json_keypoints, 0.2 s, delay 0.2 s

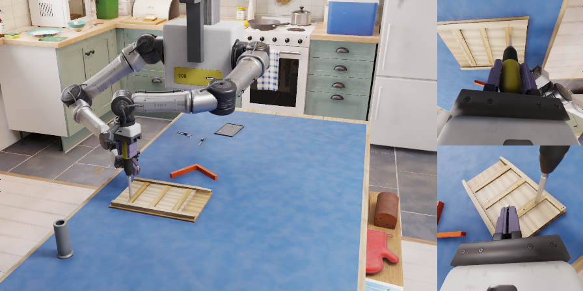R 486 -101 88, 45 78 -43, 86 -50 0, 2. L 575 -80 204, -1 0 -100, -23 -97 0, 32. Base. Camera 1868 650 877, -87 -27 -41, -30 95 0
{"right": {"points": [431.5, -195.3, 139.5, 476.6, -95.9, 88.4, 495.4, -106.9, 88.4]}, "left": {"points": [576.4, -80.1, 323.9, 569.2, -105.8, 204.1, 581.2, -55.0, 203.8]}, "base": [0.0, 0.0, 0.000]}

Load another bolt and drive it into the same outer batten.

{"right": {"points": [431.2, -195.3, 139.3, 477.0, -96.3, 88.3, 494.3, -106.4, 88.2]}, "left": {"points": [576.1, -80.0, 319.9, 572.8, -90.1, 200.0, 577.5, -70.7, 199.9]}, "base": [-0.3, 0.0, 0.000]}
